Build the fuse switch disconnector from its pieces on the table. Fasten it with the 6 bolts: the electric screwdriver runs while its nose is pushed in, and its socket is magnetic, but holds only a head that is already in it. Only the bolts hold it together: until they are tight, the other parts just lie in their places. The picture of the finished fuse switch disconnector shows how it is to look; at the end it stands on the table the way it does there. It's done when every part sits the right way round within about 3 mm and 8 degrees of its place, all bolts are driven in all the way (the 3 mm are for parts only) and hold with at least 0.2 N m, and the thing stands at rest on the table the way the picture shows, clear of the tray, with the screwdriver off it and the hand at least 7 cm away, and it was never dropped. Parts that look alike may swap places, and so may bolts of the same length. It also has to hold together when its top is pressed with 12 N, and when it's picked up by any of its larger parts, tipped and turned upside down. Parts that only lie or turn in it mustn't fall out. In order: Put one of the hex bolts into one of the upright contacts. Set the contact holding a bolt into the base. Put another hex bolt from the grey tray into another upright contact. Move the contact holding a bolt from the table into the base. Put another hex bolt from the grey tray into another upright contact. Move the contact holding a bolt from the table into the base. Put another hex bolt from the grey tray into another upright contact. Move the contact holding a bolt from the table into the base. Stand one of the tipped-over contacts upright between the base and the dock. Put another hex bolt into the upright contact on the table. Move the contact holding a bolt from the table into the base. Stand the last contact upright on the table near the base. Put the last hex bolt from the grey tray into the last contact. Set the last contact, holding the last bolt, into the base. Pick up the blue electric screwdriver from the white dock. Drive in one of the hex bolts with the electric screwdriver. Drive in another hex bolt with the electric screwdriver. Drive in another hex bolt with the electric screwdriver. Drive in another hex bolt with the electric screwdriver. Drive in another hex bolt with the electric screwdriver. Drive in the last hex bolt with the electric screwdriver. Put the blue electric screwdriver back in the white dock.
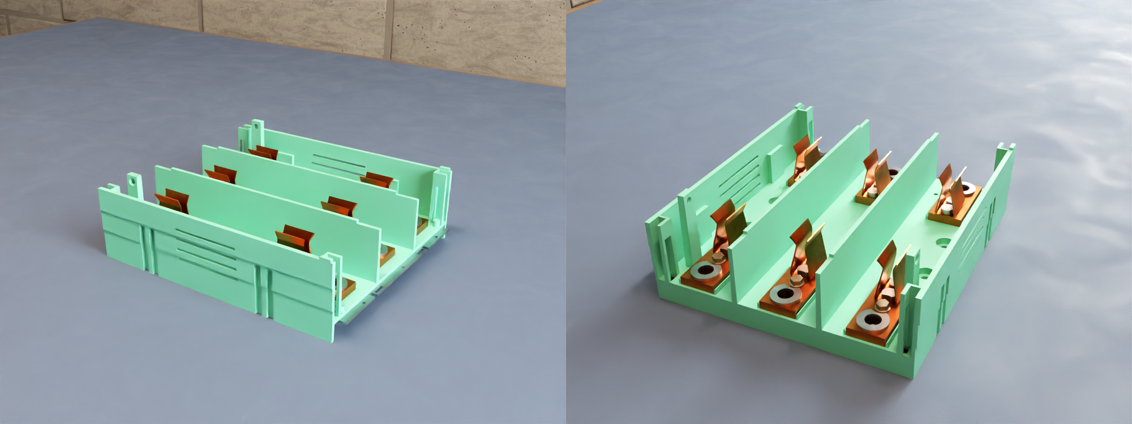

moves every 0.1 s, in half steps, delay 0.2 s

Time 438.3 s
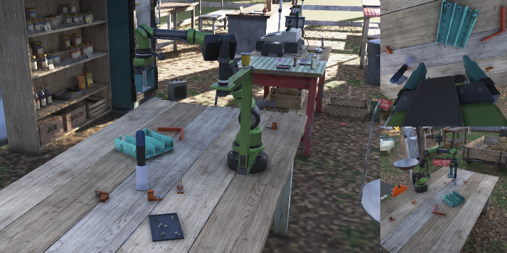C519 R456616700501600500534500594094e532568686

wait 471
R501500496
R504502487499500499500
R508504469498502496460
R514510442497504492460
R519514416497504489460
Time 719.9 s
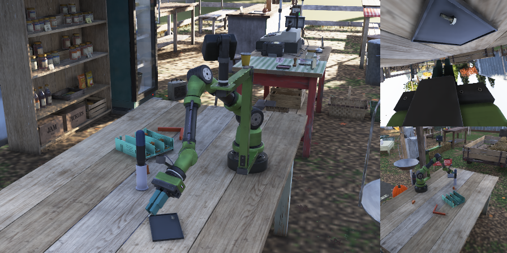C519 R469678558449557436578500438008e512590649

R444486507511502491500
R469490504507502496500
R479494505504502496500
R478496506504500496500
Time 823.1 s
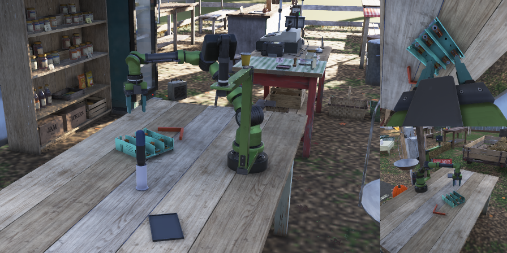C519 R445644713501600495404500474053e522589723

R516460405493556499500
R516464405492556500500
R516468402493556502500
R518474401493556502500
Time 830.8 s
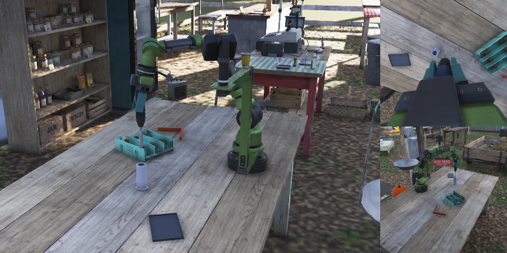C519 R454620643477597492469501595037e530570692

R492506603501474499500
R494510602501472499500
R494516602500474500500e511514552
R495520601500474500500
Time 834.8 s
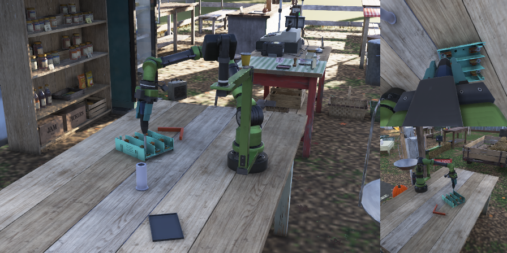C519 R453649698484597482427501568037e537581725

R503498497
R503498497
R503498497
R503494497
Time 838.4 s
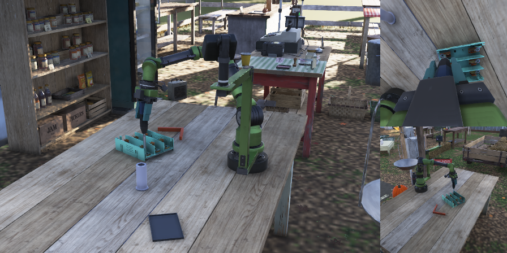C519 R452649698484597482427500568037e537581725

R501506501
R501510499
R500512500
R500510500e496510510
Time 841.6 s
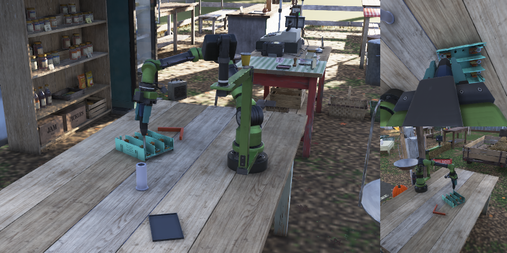C519 R452651698484597482427501568037e536582726

hold
hold
R501508501
hold
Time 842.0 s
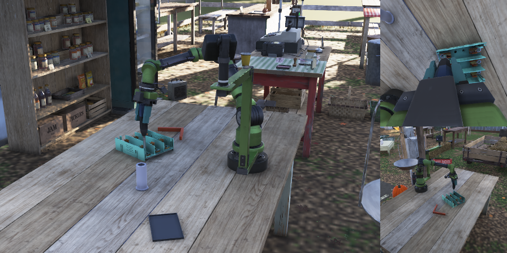C519 R452651698484597482427501568037e536582726

hold
hold
R500508500
hold
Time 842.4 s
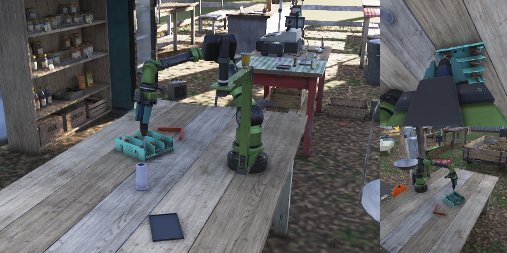C519 R452652698484597482427501568037e536582726

hold
hold
hold
hold
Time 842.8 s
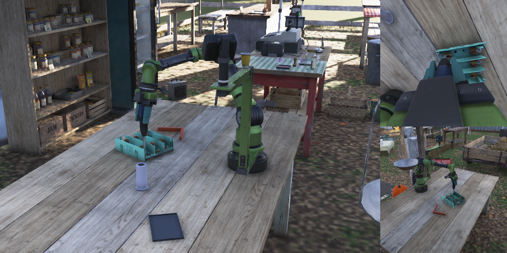C519 R452652698484597482427501568037e536582726

hold
R500508500500502500500
hold
hold
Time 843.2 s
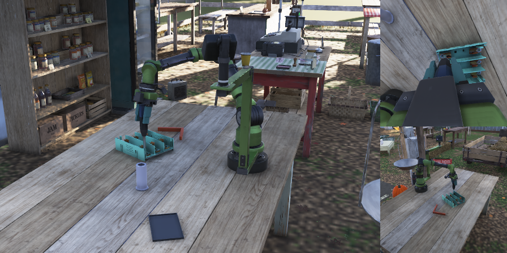C519 R452652698484597482427501568037e536582726

hold
hold
hold
hold
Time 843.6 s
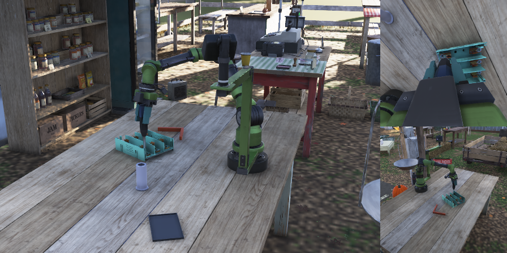C519 R452652698484597482427501569037e536582726

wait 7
R501506501
R501498501
R501484501
R503464500
R503442500
R503434500
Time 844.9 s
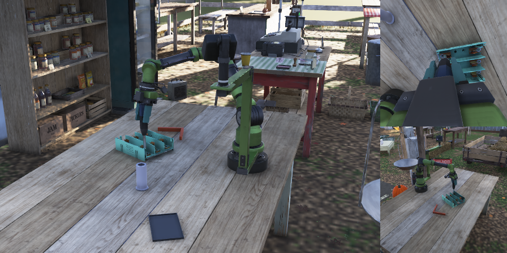C519 R452650698484597482427501569037e536582726

R506438506
R522456524
R539474543
R542492546e546494513
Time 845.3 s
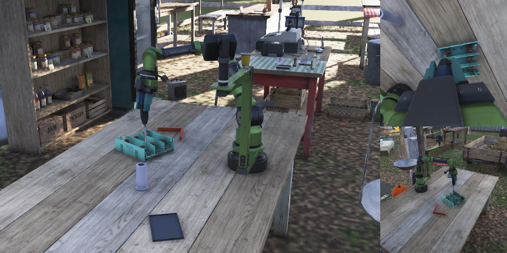C519 R453637699484597482427500569037e539578722

R533504537
R520510522
R507510507
R500506500
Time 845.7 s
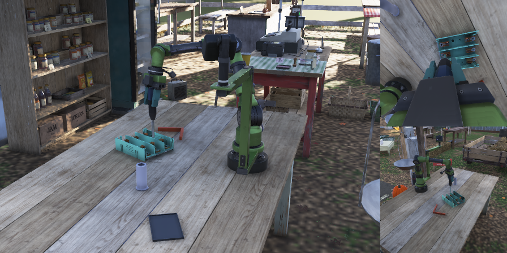C519 R461636708484597482427501569037e548576724

hold
hold
hold
hold
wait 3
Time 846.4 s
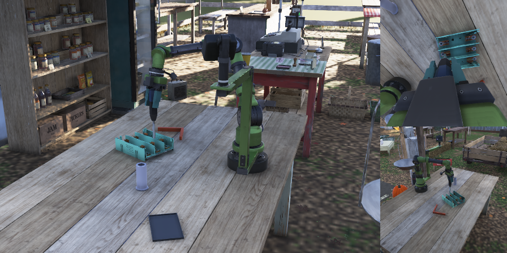C519 R461638708484597482427501569037e548577725

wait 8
R501500501
R503508500
R504520498
R504534498
R504540501
R501534501
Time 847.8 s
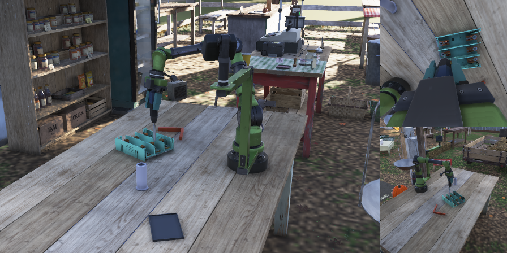C519 R462641708484597482427500569037e549577725

R500524503
R499512501
R499506501
R499504501
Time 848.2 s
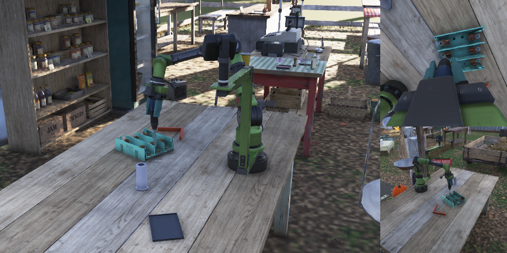C519 R462648708484597482427501569037e548579727

hold
R499500501
hold
hold
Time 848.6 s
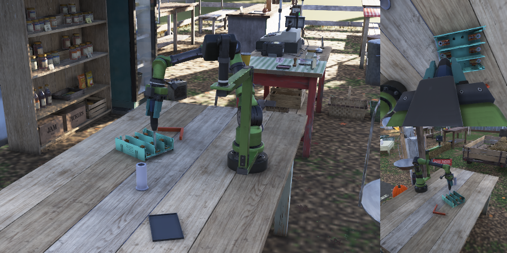C519 R462649708484597482427501569037e548579728

R497500503
hold
hold
R499500501
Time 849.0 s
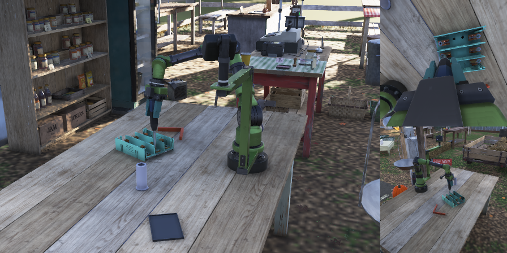C519 R462649709485597481427502569037e547579728

R499502501
R499506501
R500508500
R500510500
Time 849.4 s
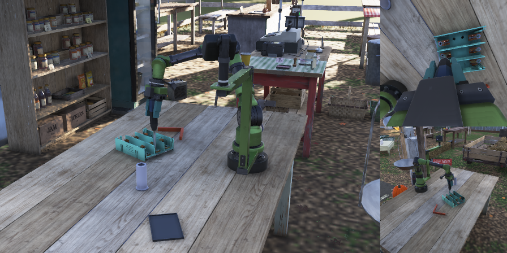C519 R462649709485597481427502569037e547579728

R500510500
R500510503
hold
hold
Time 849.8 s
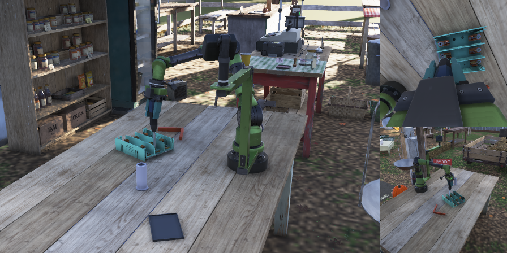C519 R461650708484597481427501568037e547580728

R500506500
hold
hold
R500506500
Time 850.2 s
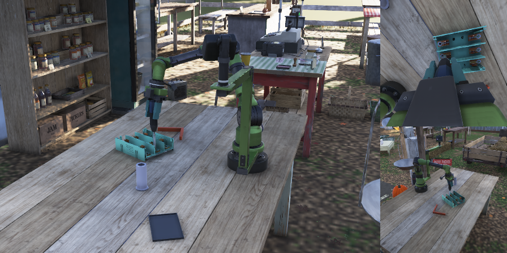C519 R461651709484597482427501568037e547580728

R500508500
hold
hold
hold
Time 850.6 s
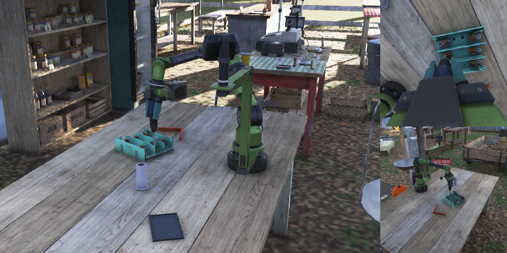C519 R461651709484597482427501569037e547580728

R500508500
hold
hold
R501506501501500501500
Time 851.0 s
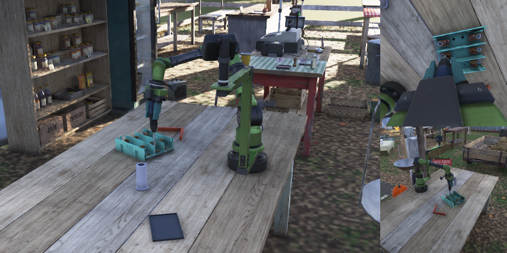C519 R461651709484597482427501569037e546580728

hold
hold
hold
hold
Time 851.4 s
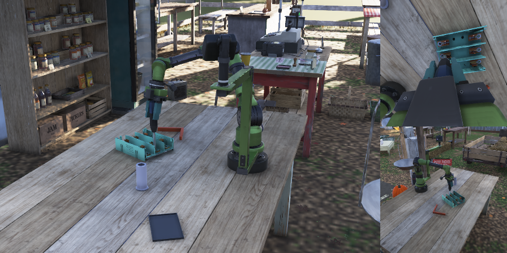C519 R461651709484597482427501568037e547580728

hold
hold
R501508501
hold
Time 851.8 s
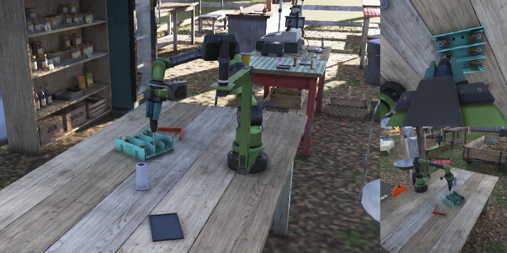C519 R461651709484597482427501568037e547580728

hold
R500506500
R500508500
hold
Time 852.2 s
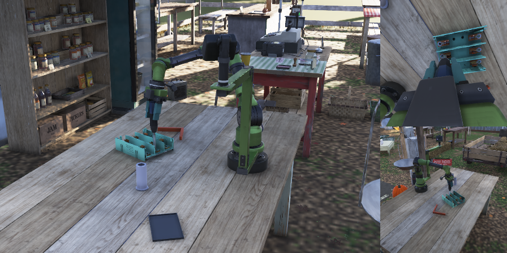C519 R462651709484597482427501568037e547580728

hold
R500508500
hold
R501508501
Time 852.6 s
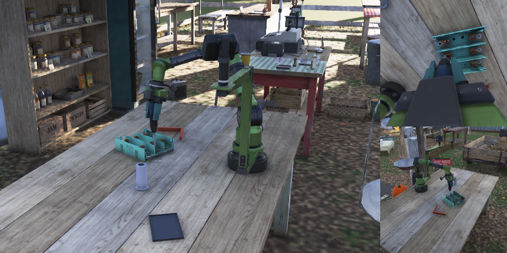C519 R461652709484597482427501569037e547580728

hold
hold
hold
hold
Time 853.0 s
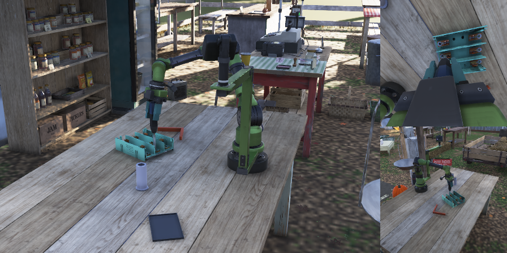C519 R462652709484597482427501569037e547580728

hold
hold
hold
hold
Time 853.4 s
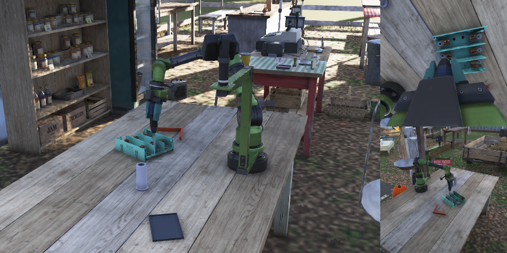C519 R462652709484597482427501568037e547580728

R500508500
hold
hold
hold
hold
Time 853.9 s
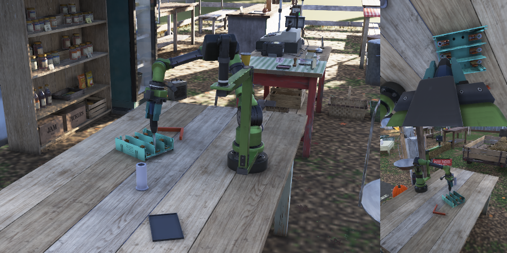C519 R461652708484597482427501568037e546580728

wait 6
R501506501
R501498501
R500488500
R501472499e504496496
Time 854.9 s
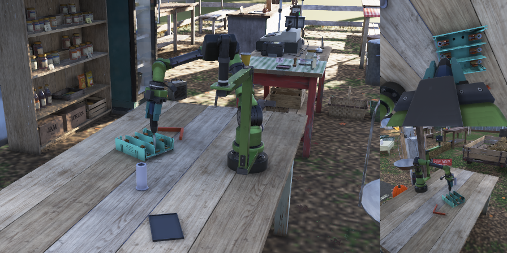C519 R462652709484597482427501568037e547580728

R501454499
R501444499
R501446499
R509452508
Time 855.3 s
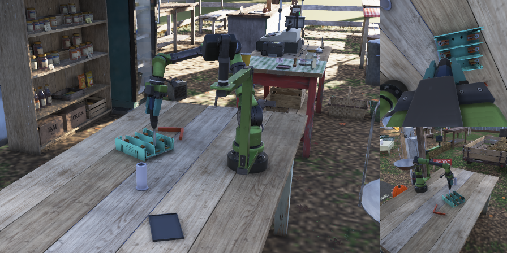C519 R462645709484597483427500569037e548579727

R520462519e521480478
R525476526e520456433
R526488531e514450416
R526494533e510464429
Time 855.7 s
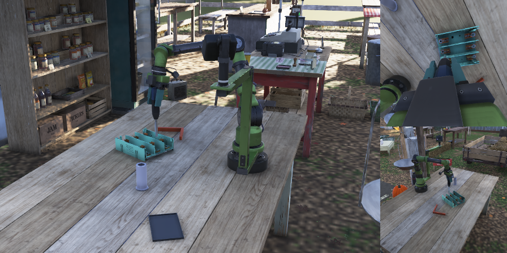C519 R465636711484597482427500568037e551575723

R526500531501500499500e507478455
R523504525e505486469
R514508514
R506508506e497496489
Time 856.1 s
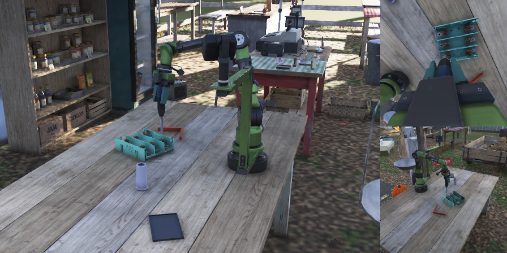C519 R470636717484597482427500568037e554567709

R501504501
hold
hold
hold
